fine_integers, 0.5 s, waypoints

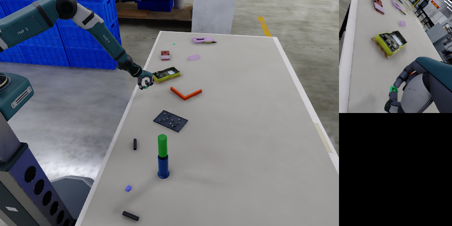R 511 -455 803, -4 -5 -100, 75 -66 0, 4, tips 18 33 106, 18 59 108, 6 44 66. Base. Camera -523 -731 1551, 74 11 -66, 14 -99 0
51052,-45540,80254,28428,12760,-888,350,1772,3296,10641,1843,5869,10785,629,4423,6647,0,0,0

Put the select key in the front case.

51602,-46785,81982,28496,12639,-898,67,1741,3411,10531,1914,5513,10607,628,4434,6651,-26,0,-4
